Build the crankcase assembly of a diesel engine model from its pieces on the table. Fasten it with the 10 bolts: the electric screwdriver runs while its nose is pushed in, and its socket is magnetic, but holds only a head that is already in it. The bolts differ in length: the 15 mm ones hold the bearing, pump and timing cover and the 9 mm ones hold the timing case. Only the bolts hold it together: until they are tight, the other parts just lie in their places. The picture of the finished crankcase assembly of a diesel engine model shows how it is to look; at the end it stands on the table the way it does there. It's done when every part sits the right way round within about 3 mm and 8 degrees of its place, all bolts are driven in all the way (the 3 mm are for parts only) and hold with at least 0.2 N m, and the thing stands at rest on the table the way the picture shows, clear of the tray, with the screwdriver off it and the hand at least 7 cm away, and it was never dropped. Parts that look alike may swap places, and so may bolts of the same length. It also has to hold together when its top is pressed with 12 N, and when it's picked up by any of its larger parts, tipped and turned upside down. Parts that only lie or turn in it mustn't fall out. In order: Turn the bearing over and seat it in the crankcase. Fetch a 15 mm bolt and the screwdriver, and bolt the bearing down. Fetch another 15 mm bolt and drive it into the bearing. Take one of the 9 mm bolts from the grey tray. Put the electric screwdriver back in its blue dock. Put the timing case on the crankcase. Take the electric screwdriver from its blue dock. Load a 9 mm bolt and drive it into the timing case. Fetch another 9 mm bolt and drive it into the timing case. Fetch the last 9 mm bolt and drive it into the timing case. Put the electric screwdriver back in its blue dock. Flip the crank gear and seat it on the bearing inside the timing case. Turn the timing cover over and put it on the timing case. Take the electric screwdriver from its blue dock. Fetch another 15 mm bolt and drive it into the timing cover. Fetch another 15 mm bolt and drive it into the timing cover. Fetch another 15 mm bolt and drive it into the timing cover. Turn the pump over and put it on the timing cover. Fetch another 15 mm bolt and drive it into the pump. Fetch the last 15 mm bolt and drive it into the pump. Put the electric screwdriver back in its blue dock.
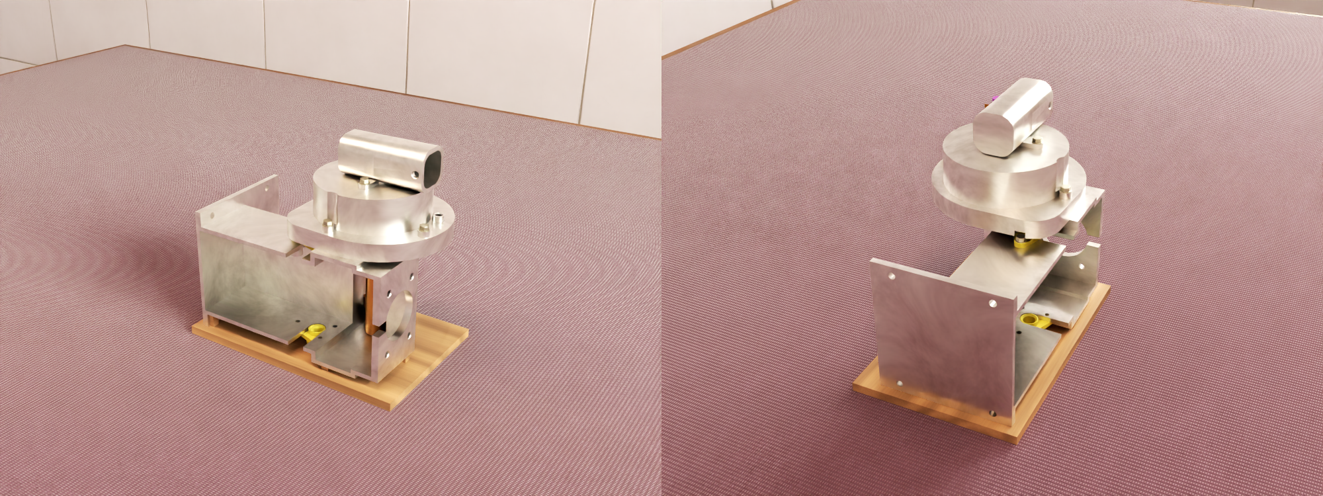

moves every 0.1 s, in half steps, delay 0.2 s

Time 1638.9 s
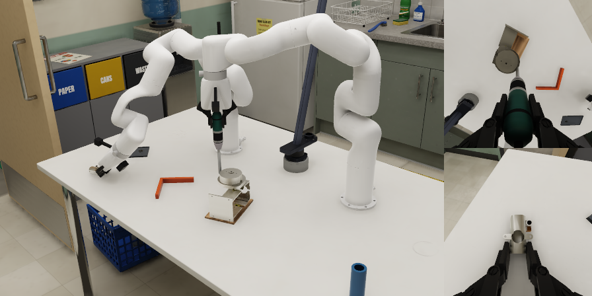C525 R368734710438571535549501587026e462616726 L488662652499600499400499500033e595600642

L500468500
L500480500
hold
hold
hold
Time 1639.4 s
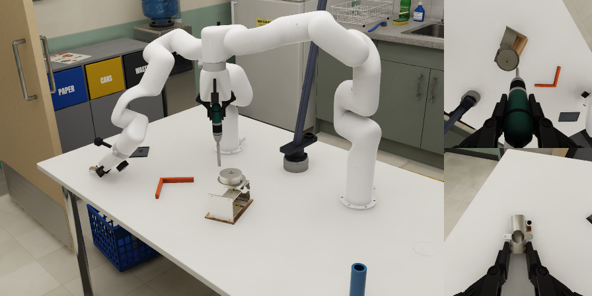C525 R368734710438571535549501587026e462616726 L488656652499600499400499500033e594600642

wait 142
R498498501 L502498499
R500492500 L506496492500498500500
R503478500503496497500 L520494475500494500500
R507464499510490494500 L534492457500490500500
R517458498525476486500 L550492441500486500500
